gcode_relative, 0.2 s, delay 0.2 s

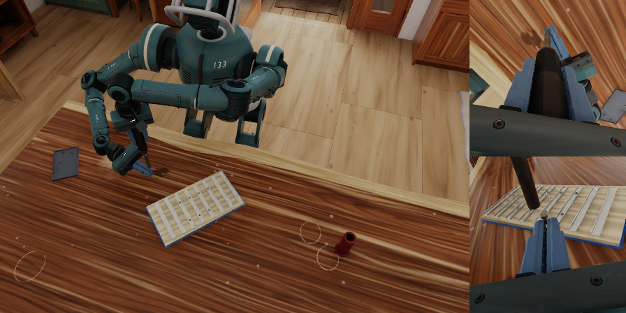R 432 -108 85, 17 97 -18, 98 -17 1, 2. L 430 -98 272, 1 0 -100, 64 -77 1, 28. Base. Camera 978 407 1072, -57 -20 -80, -32 95 -1

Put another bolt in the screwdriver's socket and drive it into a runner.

T1 G91 G1 X0.0 Y0.0 Z0.0 A0.0 B0.0 C0.0 S0.0
T2 G91 G1 X0.7 Y1.7 Z-5.5 A0.0 B0.0 C0.0 S0.0
